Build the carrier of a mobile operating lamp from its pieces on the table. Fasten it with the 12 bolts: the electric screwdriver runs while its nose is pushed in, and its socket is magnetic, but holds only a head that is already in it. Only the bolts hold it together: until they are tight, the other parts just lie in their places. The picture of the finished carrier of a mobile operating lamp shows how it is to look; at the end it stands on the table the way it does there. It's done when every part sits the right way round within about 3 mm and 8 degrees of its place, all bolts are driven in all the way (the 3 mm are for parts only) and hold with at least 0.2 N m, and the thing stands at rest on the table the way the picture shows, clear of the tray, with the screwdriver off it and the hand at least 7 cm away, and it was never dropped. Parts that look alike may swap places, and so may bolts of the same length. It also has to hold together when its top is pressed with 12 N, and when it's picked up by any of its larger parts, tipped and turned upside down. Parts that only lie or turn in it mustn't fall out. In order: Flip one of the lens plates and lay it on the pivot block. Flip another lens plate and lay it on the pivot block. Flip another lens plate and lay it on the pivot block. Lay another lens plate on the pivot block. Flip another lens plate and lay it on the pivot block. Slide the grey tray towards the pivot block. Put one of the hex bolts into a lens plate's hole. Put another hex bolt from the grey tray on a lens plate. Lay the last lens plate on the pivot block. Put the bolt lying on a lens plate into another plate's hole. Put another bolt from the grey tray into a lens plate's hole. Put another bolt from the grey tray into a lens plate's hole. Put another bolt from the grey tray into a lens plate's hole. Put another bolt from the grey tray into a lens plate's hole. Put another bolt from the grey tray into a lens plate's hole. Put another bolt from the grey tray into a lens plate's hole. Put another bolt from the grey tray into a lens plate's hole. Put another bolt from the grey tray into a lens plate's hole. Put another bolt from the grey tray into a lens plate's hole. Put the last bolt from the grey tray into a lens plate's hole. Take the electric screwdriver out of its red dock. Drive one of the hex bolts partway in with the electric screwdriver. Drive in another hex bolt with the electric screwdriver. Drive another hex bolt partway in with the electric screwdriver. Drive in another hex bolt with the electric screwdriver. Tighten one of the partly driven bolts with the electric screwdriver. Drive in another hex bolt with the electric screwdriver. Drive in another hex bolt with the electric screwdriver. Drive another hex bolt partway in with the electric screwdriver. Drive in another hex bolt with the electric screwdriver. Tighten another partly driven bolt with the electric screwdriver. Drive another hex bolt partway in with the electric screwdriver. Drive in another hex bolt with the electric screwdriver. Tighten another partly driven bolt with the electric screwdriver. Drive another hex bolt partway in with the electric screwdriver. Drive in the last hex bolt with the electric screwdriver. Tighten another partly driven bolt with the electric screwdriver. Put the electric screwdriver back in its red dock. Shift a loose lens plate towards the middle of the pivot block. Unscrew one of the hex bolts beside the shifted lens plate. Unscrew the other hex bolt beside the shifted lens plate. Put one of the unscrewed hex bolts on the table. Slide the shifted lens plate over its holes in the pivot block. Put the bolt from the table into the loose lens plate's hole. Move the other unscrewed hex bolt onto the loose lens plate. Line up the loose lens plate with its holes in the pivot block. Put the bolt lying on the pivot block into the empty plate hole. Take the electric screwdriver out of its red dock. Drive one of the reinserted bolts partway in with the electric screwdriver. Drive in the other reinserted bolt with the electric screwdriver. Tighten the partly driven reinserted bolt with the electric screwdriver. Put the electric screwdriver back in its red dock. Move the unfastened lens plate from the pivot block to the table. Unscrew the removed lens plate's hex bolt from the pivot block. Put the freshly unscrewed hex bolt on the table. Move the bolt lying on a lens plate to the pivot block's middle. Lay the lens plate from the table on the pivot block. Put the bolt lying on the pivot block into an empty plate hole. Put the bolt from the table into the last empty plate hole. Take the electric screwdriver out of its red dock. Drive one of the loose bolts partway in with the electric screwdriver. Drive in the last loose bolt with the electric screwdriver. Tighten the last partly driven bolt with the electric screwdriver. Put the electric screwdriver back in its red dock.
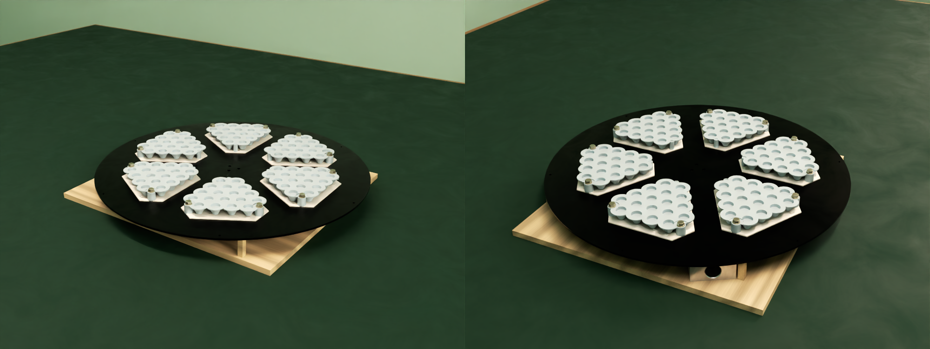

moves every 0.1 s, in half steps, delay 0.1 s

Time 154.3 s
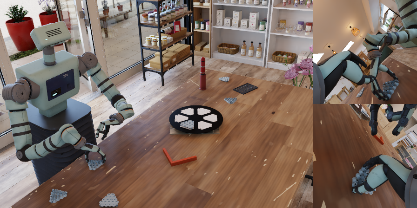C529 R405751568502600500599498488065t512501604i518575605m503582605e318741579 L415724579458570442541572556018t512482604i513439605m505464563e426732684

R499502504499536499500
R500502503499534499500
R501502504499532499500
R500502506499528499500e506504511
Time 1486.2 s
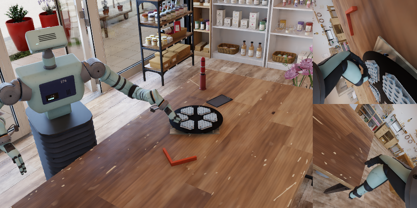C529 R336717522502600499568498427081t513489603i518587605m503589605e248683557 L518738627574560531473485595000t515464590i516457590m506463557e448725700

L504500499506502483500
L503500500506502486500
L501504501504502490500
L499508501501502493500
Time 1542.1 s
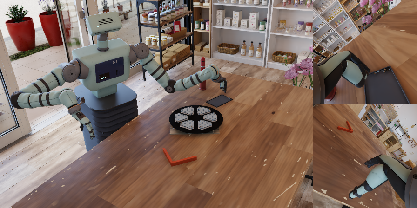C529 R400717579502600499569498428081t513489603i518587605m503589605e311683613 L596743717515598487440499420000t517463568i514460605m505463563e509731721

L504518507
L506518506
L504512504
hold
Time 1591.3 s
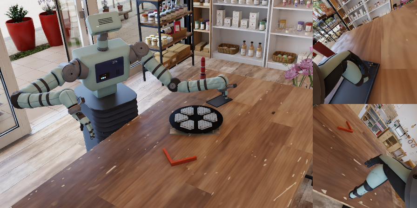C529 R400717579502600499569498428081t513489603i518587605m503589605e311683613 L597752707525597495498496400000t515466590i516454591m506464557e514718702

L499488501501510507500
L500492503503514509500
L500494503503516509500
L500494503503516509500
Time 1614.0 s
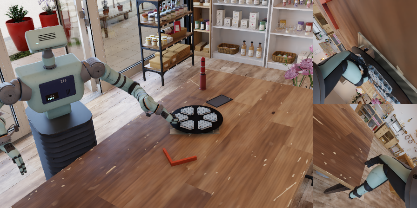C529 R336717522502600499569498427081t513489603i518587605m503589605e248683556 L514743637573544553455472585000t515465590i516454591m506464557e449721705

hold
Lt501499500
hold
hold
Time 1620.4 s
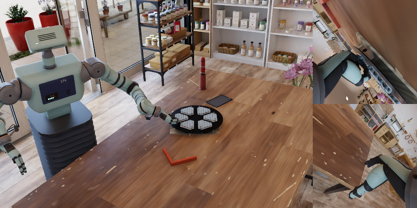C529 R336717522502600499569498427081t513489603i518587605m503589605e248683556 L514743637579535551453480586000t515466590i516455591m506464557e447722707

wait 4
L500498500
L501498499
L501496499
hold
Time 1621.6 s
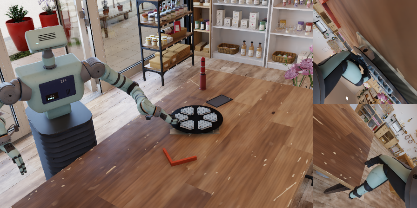C529 R336717522502600499569498427081t513489603i518587605m503589605e248683556 L514743637579535551453480586000t515466590i516455591m506464557e447722706

hold
hold
hold
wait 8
Lt501498499
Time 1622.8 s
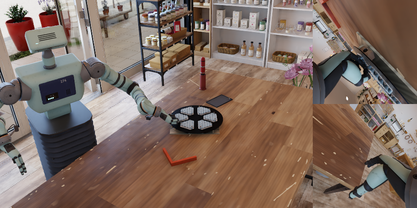C529 R336717522502600499569498427081t513489603i518587605m503589605e248683556 L514743637579535551453480586000t514465590i516455591m506464557e447722706

hold
hold
hold
hold
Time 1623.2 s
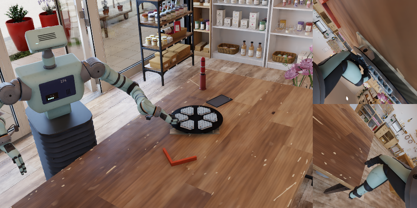C529 R336717522502600499569498427081t513489603i518587605m503589605e248683556 L514743637579535551453480586000t515466590i516455591m506464557e447722706

hold
hold
hold
hold
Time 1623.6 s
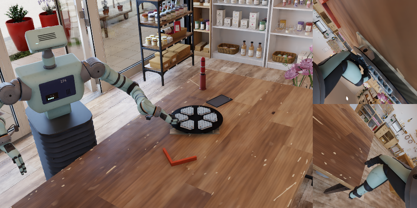C529 R336717522502600499569498427081t513489603i518587605m503589605e248683556 L514743637579535551453480586000t515466590i516455591m506464557e447722706

hold
hold
hold
hold
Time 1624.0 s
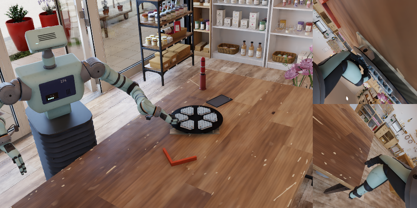C529 R336717522502600499569498427081t513489603i518587605m503589605e248683556 L514743637579535551453480586000t515465590i516455591m506464557e447722706

hold
hold
hold
Li500501500
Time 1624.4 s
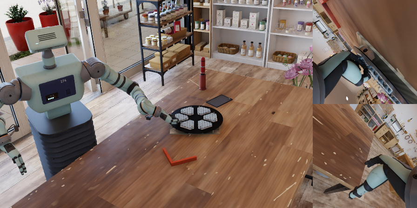C529 R336717522502600499569498427081t513489603i518587605m503589605e248683556 L514743637579535551453480586000t515465590i516455591m506464557e447722706

hold
hold
Lt500498499
hold
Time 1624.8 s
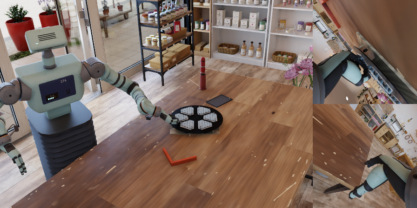C529 R336717522502600499569498427081t513489603i518587605m503589605e248683556 L514743637579535551453480586000t515465590i516455591m506464557e447722706

hold
hold
Li500502499
hold
hold
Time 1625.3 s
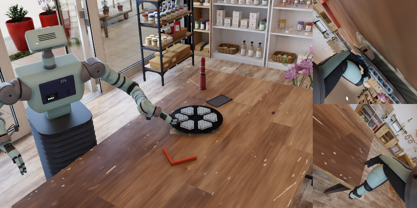C529 R336717522502600499569498427081t513489603i518587605m503589605e248683556 L514743637579535551453480586000t515465590i516455591m506464557e447722706

Lt500499499i500501499
L499498501t500499500i500501500
L497498500t500501500i500499500
Lt500502500i500498500
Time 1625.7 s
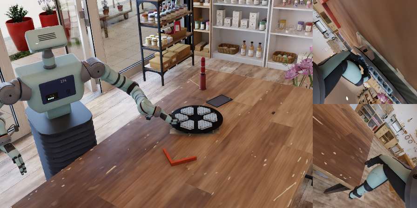C529 R336717522502600499569498427081t513489603i518587605m503589605e248683556 L514743637579535551453480586000t515465590i516455591m506464557e447723706

hold
Lt500502500m500500502
Lt500502500m500500503
L497498503m500500504
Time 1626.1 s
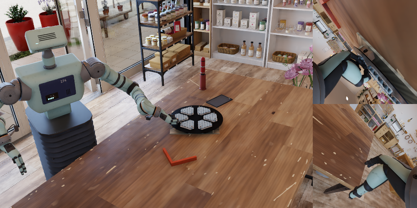C529 R336717522502600499569498427081t513489603i518587605m503589605e248683556 L514743637579535551453480586000t515468590i516453591m506464559e447723706

hold
Lm499500502
L499496501t500504500i499496500
Li499495500m500500501
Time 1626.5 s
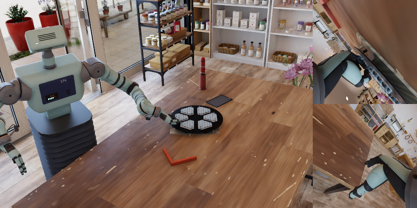C529 R336717522502600499569498427081t513489603i518587605m503589605e248683556 L514743637579535551453480586000t515469590i516452591m505464561e447723706

L499496501t500504500
hold
L499496501
L496496501
L493492501
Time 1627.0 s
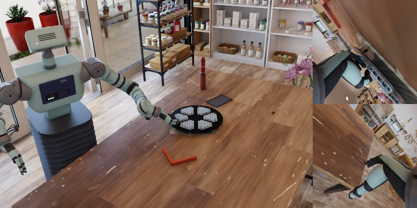C529 R336717522502600499569498427081t513489603i518587605m503589605e248683556 L513743637579535551453480586004t515473590i515448591m506464562e447723706

L489484497
L487472493
L487456490
L489446489e511500483
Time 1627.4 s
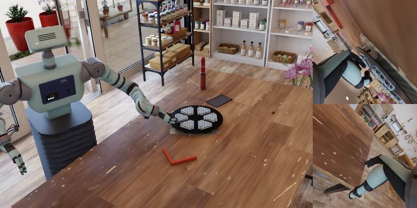C529 R336717522502600499569498427081t513489603i518587605m503589605e248683556 L511738636579535551453480586004t515473590i515448591m506464562e447724705

L492450494
L494460500
L497476500
hold
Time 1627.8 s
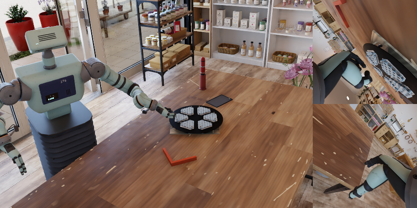C529 R336717522502600499569498427081t513489603i518587605m503589605e248683556 L510729634579535551453480586004t515473590i515448591m506464562e449723703

hold
L500498503
hold
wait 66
L501498501499496501500t499505500i499495500
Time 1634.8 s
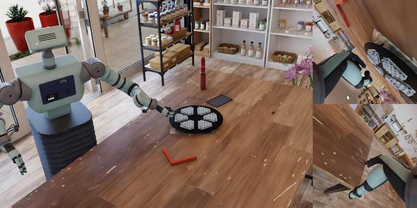C529 R336717522502600499569498427081t513489603i518587605m503589605e248683556 L510729634579535551453480586004t515473590i515448591m506464562e449723703

L503498503494492503500t499508501i499492500
L507496501491488506500
L516496502489480508500t500504500
L518496502486474511500
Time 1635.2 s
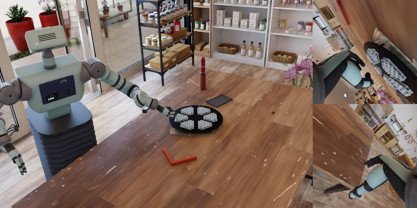C529 R336717522502600499569498427081t513489603i518587605m503589605e248683556 L511729635573540556447482583015t514480591i514441591m506464562e448726698

L520496503484470513500
L520496503483470511500t500501500
L520496503483470511500
L520496503483470511500e503504446
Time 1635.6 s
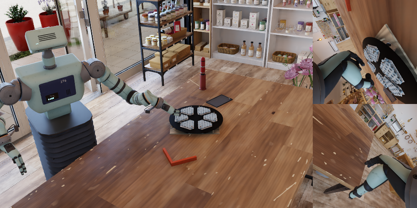C529 R336717521502600499569498427081t513489603i518587605m503589605e248683556 L516729636555553564431486571016t514481591i514440591m506464562e447731685

L521496504484470513500
L521496504484470513500
L521496504483470511500
L521496504482470510500
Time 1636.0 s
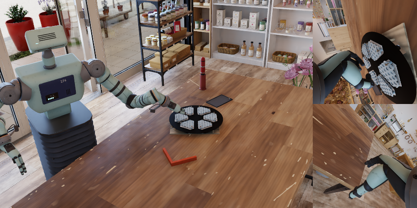C529 R336717522502600499569498427081t513489603i518587605m503589605e248683556 L521729637533566567417487555017t514481591i514440591m506464562e448730673

L523496503482472507500
L523494503480472505500
L523492506480470503500
L521492507480470500500
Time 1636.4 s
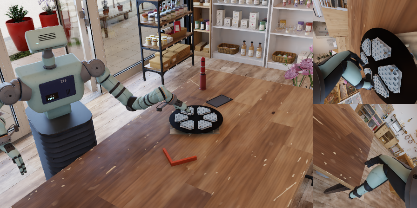C529 R336717522502600499569498427081t513489603i518587605m503589605e248683556 L526729638514578561408488536017t514481591i514440591m506464562e450728664

L521492507480470500500
L520492509479472498500
L518492507479472498500
L518492507480470500500
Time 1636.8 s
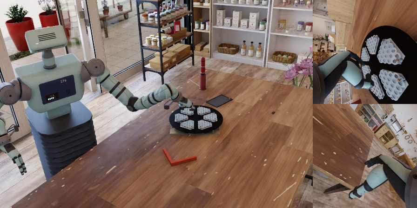C529 R336717522502600499569498427081t513489603i518587605m503589605e248683556 L530729639501587550401492515017t514481591i514440591m506464562e452724658

L521492507480470500500e517478483
L521490507479470498500
L518492507479470498500
L517494506480472497500
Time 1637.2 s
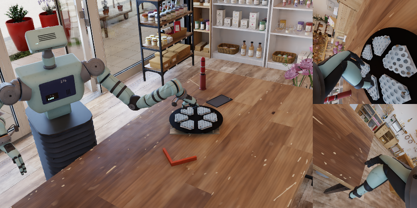C529 R336717522502600499569498427081t513489603i518587605m503589605e248683556 L534728641491593534400493493017t514481591i514440591m506464562e455720654

L517496506480472494500
L517498509482470490500
L515502507483470489500
L515502507483470489500
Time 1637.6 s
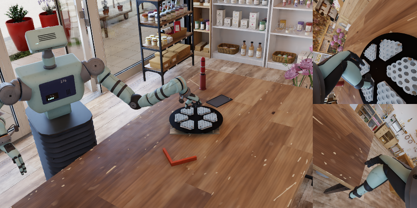C529 R336717522502600499569498427081t513489603i518587605m503589605e248683556 L538728642490598518404495471017t514481591i514440591m506464562e457717652

L518502507483470486500
L518500507483472486500
L518502507485472487500
L517504506485470487500
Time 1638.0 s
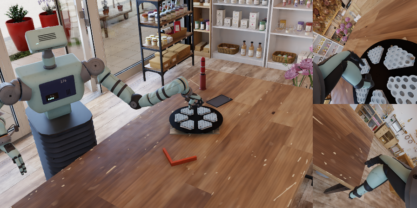C529 R336717522502600499569498427081t513489603i518587605m503589605e248683556 L542729643497600503413499451017t514481591i514440591m506464562e457716651

L517504506483470486500
L517502506483470486500
L515504507485472487500
L514504506486476489500
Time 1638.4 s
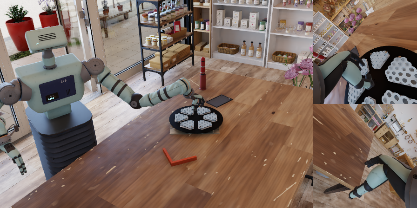C529 R336717522502600499569498427081t513489603i518587605m503589605e248683556 L546731644508599491427500432017t514481591i514440591m506464562e457715650

L508500503490484493500
L503498503496490496500
L500498503
Le503500509
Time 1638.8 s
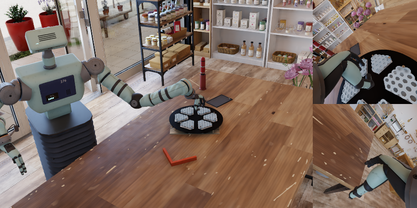C529 R336717522502600499569498427081t513489603i518587605m503589605e248683556 L548732644514598487435499424017t514481591i514440591m506464562e458715649

hold
hold
hold
hold
B500501500
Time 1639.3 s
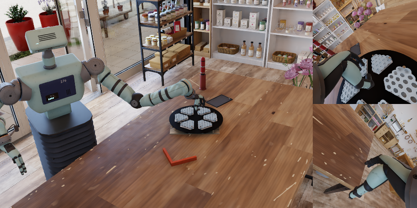C529 R336717522502600499569498427081t513489603i518587605m503589605e248683556 L548732644514598487435499424017t514481591i514440591m506464562e458715651

B499507501
B498517502
B497529504
B496540506
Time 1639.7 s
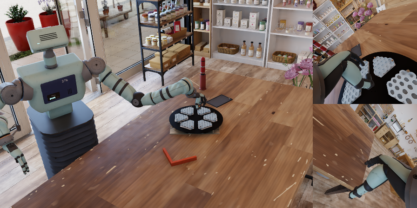C529 R342717525502600499569498428081t513489603i518587605m503589605e254683560 L553731650515598487436500424017t514481591i514440591m506464562e464715656

B495548507
B494555507
B493560508
B493562509
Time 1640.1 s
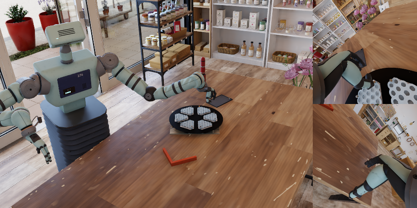C529 R364717542502600499571498429081t513489603i518587605m503589605e275683574 L572732671515598487437499422017t514481591i514440591m506464562e482715674

B493562509
B493561508
B493557508
B494550507
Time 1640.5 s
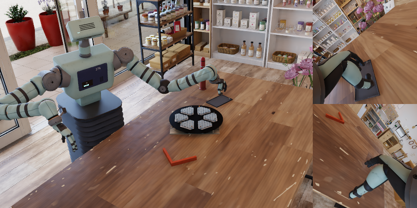C529 R388717560502600499573498431081t513489603i518587605m503589605e298683590 L593732695515598487439499420017t514481591i514440591m506464562e502715696

B495542506
B497532505
B498521503
B499510501
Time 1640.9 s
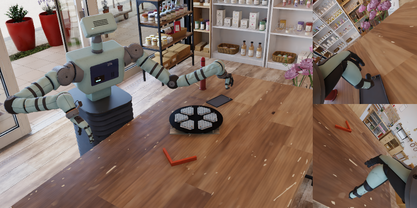C529 R401717571502600499574498432081t513489603i518587605m503589605e310683599 L604732708515598487441499420017t514481591i514440591m506464562e513715707

hold
hold
hold
hold
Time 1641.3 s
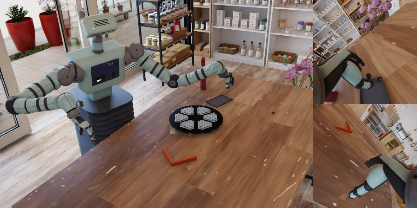C529 R401717570502600499574498432081t513489603i518587605m503589605e311683599 L604731708515598488441499420017t514481591i514440591m506464562e514715708

hold
hold
hold
hold
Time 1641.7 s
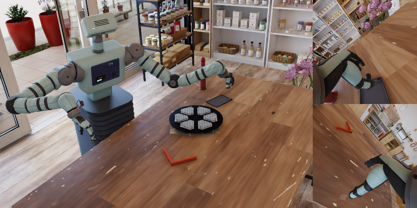C529 R401717571502600499574498432081t513489603i518587605m503589605e311683599 L604732708515598488441499420017t514481591i514440591m506464562e514715708

hold
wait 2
Lt500498499i500502503
Lt500493495i500509510
Lt502485486i500514513
